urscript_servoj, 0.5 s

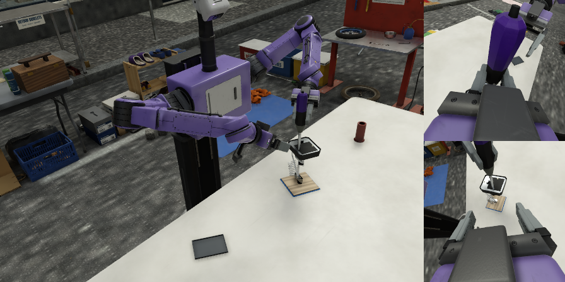R joints 139 54 45 104 2 -66 -54, 491 -123 1069, 0 79 -61, 100 0 0, 93. L joints 145 50 43 125 -19 -10 -41, 490 27 1086, 41 -82 -40, -89 -45 0, 34. Torso joints 689. Base. Camera 1079 -856 1700, -65 52 -55, 67 74 -9
servoj([2.4216, 0.9413, 0.7911, 1.8154, 0.0357, -1.1452, -0.9376]) # right
rq_move(3) # right
servoj([2.5332, 0.8655, 0.7505, 2.1830, -0.3307, -0.1726, -0.7189]) # left
rq_move(163) # left
set_torso([0.689])
set_base([0.000, 0.000, 0.0000])

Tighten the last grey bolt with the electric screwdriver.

servoj([2.4229, 0.9415, 0.7908, 1.8175, 0.0345, -1.1435, -0.9371]) # right
servoj([2.5358, 0.9856, 0.7782, 2.1057, -0.3389, -0.3698, -0.6698]) # left
rq_move(190) # left
set_base([0.000, 0.000, 0.0003])
